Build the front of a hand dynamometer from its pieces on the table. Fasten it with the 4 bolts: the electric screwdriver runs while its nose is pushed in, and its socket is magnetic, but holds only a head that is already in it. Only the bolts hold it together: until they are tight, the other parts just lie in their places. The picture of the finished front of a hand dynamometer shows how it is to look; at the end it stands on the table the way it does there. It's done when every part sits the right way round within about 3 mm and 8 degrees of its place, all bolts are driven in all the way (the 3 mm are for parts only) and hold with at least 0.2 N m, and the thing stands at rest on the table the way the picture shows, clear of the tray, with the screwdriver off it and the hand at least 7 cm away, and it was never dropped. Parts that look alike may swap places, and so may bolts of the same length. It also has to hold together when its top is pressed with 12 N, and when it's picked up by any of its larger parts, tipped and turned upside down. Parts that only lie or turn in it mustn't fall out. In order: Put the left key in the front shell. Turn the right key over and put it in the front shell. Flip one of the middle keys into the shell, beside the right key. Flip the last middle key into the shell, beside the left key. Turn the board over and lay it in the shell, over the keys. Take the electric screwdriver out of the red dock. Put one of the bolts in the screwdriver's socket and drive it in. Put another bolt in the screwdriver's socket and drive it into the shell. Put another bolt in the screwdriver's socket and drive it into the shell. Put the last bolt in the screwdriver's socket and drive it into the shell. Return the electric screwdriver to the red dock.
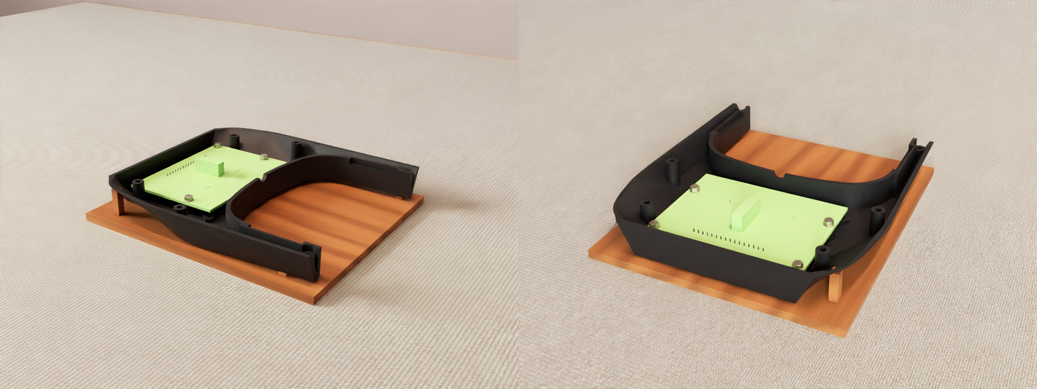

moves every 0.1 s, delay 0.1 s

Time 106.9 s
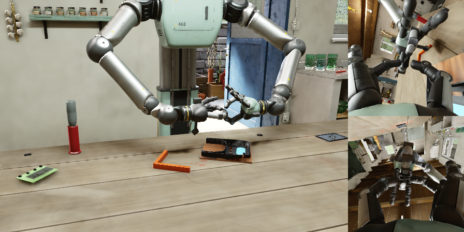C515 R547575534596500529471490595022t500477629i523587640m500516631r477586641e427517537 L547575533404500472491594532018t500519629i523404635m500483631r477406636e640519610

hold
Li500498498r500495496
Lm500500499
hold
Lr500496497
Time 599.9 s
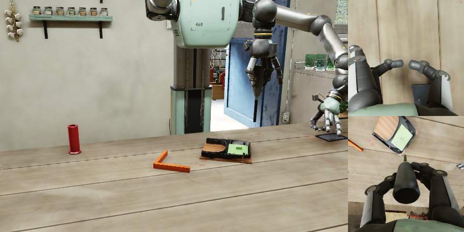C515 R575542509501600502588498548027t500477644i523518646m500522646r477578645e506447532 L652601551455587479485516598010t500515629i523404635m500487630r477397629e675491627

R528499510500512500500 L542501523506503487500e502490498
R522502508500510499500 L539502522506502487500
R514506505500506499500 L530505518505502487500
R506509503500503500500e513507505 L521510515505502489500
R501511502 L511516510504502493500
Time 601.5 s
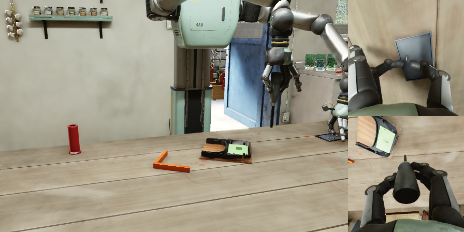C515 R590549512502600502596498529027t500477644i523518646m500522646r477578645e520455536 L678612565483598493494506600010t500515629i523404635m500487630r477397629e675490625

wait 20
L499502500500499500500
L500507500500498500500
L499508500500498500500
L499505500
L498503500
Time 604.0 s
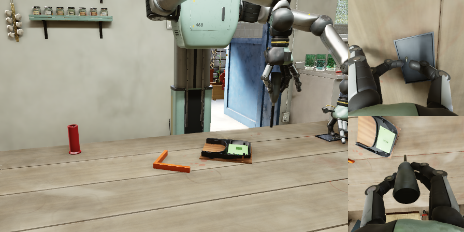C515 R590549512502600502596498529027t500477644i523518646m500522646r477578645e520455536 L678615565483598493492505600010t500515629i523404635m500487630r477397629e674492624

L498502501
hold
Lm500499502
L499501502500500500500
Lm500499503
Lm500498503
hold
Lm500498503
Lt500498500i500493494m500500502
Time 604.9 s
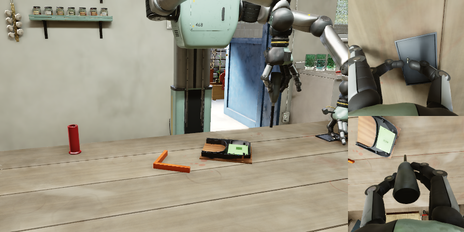C515 R590549512502600502596498529027t500477644i523518646m500522646r477578645e521455536 L678616565484598492492506599008t500515629i523404635m500489629r477397629e674492624

Lt500495500m500503502
hold
Lt500495500m500504501
Lt500496500m500504501
Lt500496500
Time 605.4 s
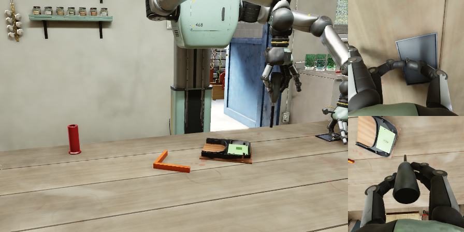C515 R590549512502600502596498529027t500477644i523518646m500522646r477578645e521455536 L678616564484598492492506599000t500510629i523399631m500492629r477397629e674492623

Lt500496500m500503501
Lt500499499i500499499m500501500r500502502
Li500501501m500502500r500505504
Li500502502r500506505
Lt500499499i500502502r500506505
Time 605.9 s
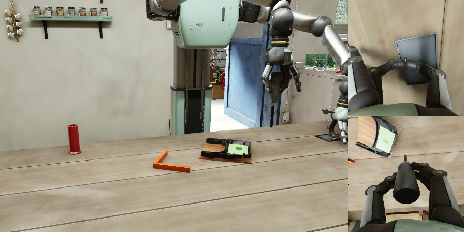C515 R590549512502600502596498529027t500477644i523518646m500522646r477578645e521455536 L678616564484598492492506599000t500508629i523400632m500493629r477400631e674492624

Lr500505504
Li500502501r500504503
Lr500503502
hold
Li500504503
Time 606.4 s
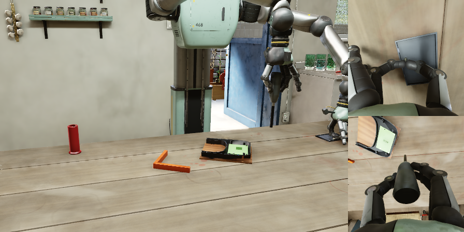C515 R590549512502600502596498529027t500477644i523518646m500522646r477578645e521455536 L678616564484598492492506599000t500508629i523403634m500493629r477407636e674492624

hold
hold
Lt500498498m500504499
L499499503t500496497i500503502m500507497r500503502
L499496503t500494497i500506504m500509496r500507504
L498492502i500507504r500507504
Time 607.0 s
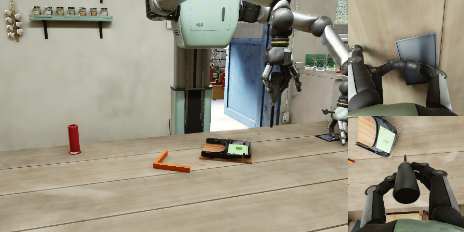C515 R590549512502600502596498529027t500477644i523518646m500522646r477578645e521455536 L678616565483598493492506599000t500508628i523407637m500494629r477407637e674492624

L498489501i500507504r500507504
L498487501t500495497i500507504m500508496r500506504
L499486500i500507504r500506503
L499491501i500506503r500506503
L499497501r500505502
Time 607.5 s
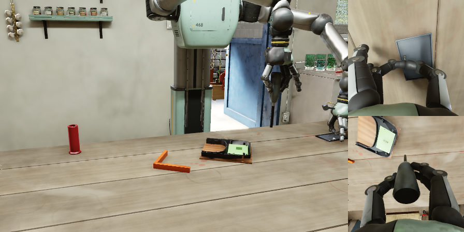C515 R590549512502600502596498529027t500477644i523518646m500522646r477578645e520455536 L678611565484598493492506599000t500507628i523417643m500495629r477417643e675490626

Li500503501
Lr500502501
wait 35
Lm500507496
Lt500496498m500506497
Lt500497498m500504498
L499500501t500498499i500498499m500504499r500499499
L499502501i500496498m500503499r500496498
L499503501t500498499i500494497m500503499r500494497
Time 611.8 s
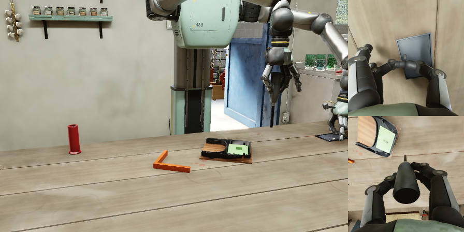C515 R590549512502600502596498529027t500477644i523518646m500522646r477578645e520455536 L678610565483598493492506599000t500508629i523422645m500494630r477422645e675489626

L499504501i500493497r500493497
L499505501t500498499i500493497m500503499r500493497
L498505501i500494497m500502499r500494497
L498503500i500496497r500496497
L499502500i500497498r500497498
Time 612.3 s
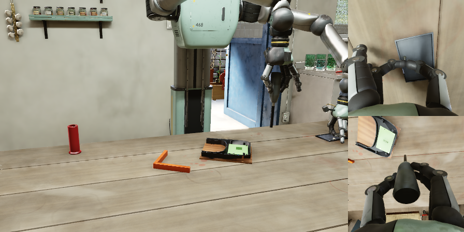C515 R590549512502600502596498529027t500477644i523518646m500522646r477578645e520455536 L678614565483598493492506599000t500508629i523413641m500494630r477413641e674491625

L499503501i500497498r500497498
L499503501r500497498
Li500498499
hold
Li500499499r500499499
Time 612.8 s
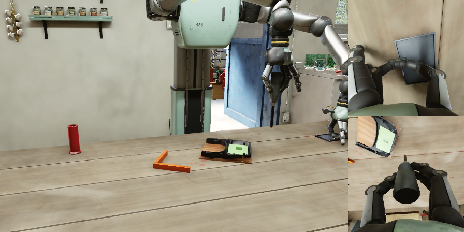C515 R590549512502600502596498529027t500477644i523518646m500522646r477578645e520455536 L678615565483598493492506599000t500508629i523409638m500494630r477409638e674492624

Li500499499
hold
Li500499499r500499500
hold
Lt500499499m500502499r500499500
Lt500501499i500496497m500499499r500497498
Lt500505500i500492494m500496500r500493494
Lt500506500i500491493m500494501r500491493
Lm500495501
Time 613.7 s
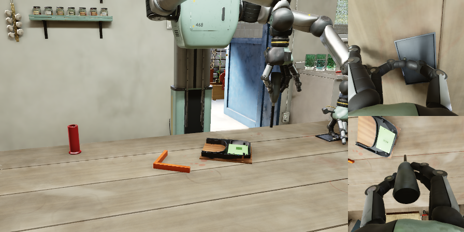C515 R590549512502600502596498529027t500477644i523518646m500522646r477578645e520455536 L678615565483598493492506599001t500510629i523402633m500492630r477403634e674492624

hold
hold
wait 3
L499496501
L499489501
L499481500
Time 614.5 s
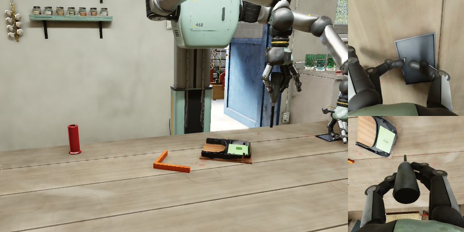C515 R590549512502600502596498529027t500477644i523518646m500522646r477578645e520455536 L678615565483598493492506599009t500514629i523398630m500488631r477397629e674492624

L499475501
L499475501
L499486501
hold
hold
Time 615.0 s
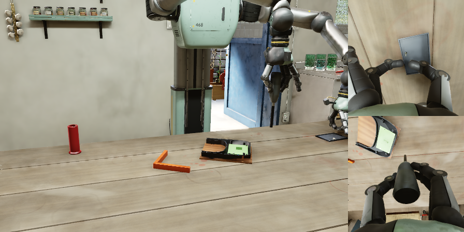C515 R590549513502600502596498529027t500477644i523518646m500522646r477578645e520455536 L678605565484598492492506599009t500514629i523398630m500488631r477397629e676487629

hold
hold
hold
hold
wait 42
L498498501500501500500t500499500m500501500
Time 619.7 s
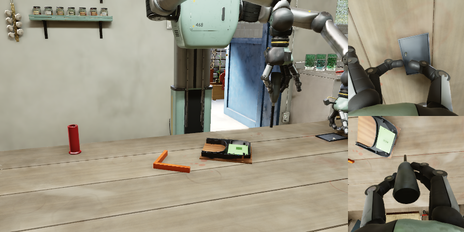C515 R590549512502600502596498529027t500477644i523518646m500522646r477578645e520455536 L678605565483598493492506599009t500514629i523398630m500488631r477397629e676487628

L498498501499504499500t500497499i500502502m500503499r500501501
L498498500499509498500i500505504r500503503e499497493
L499498500499514497500i500506505r500504503
L499498498498519496500r500504503
L498499499498521496500t500500501i500496496m500500501r500498498
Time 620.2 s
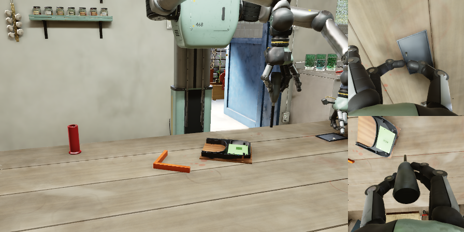C515 R590549512502600502596498529027t500477644i523518646m500522646r477578645e520455536 L678605565485599494508507599004t500512628i523402633m500490630r477401632e676486627

L499499499498522495500
L499499499499522495500
L498499499499522496500i500497498r500498498
L498498499499523496500
L498498498499523496500
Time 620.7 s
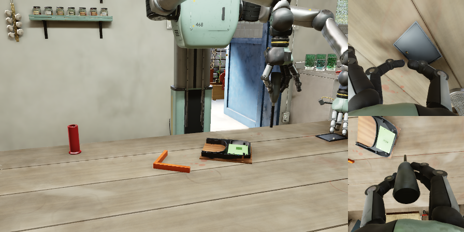C515 R590549512502600502596498529027t500477644i523518646m500522646r477578645e520455536 L678606564491599496545508589004t500512629i523398629m500490631r477398630e675485625

L498499498500522496500e498496488
L498499499500522496500
L498498499500523496500
L498498499500522497500
L498499499501520497500
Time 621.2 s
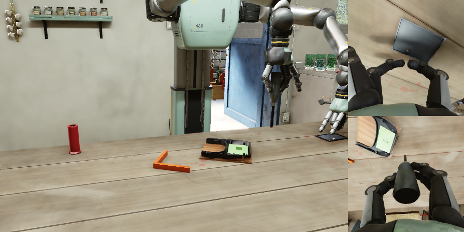C515 R590549512502600502596498529027t500477644i523518646m500522646r477578645e520455536 L678605563497600498581504559004t500512629i523397629m500490631r477398629e675484621

L499498499501518497500
L499498499500514498500
L499499500500508499500
Ri500478491
hold
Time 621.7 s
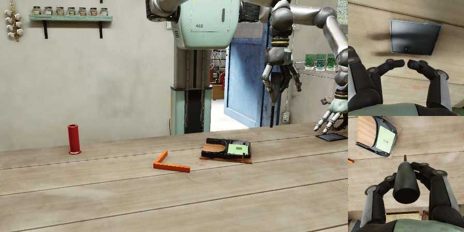C515 R590549512502600502596498529027t500477644i523518646m500522646r477578645e520455536 L678605562500600499593500536004t500512629i523397629m500490631r477398629e674483619

L498499501500500500500
hold
hold
L499498501
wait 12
L499499501t500498500m500503500
L499501501t500495500m500505500
L499503501m500506500
L499505501t500495500
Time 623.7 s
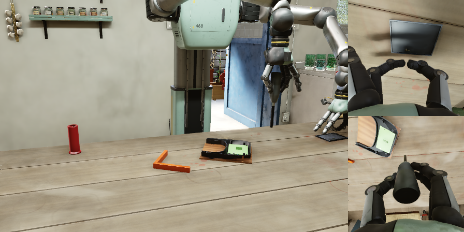C515 R590549512502600502596498529027t500477644i523518646m500522646r477578645e520455536 L678606562500600499593500536001t500511629i523397629m500492631r477398629e674483618

L499507501t500498498i500501501m500504497r500502502
L499509501t500498498i500504503m500505497r500504503
L498510501t500498498i500505504r500505504
L498510501i500504504r500506505
L499509501i500506505
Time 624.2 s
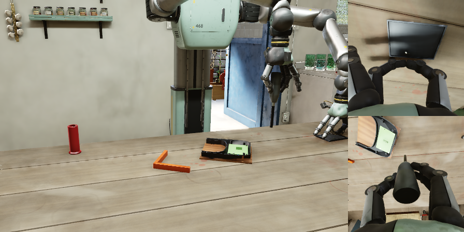C515 R590549512502600502596498529027t500477644i523518646m500522646r477578645e520455536 L678611562500600500593500537000t500508629i523401632m500495631r477401632e673486617

L499508502i500506504r500504503
L499506502i500504503r500505504
Ri500477490 L498503503
L497501505i500502501r500503502
L497500506r500502501
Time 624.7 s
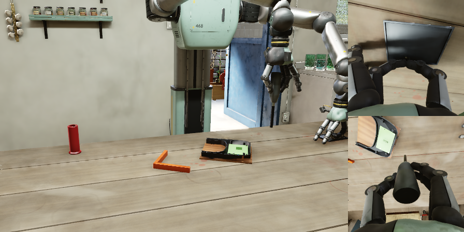C515 R590549512502600502596498529027t500477644i523518646m500522646r477578645e520455536 L678615563500600500593500536000t500508629i523407637m500495631r477407637e673488615

L497499506
Rm500476490 L497497506
L497494505
L497489504
L498485503
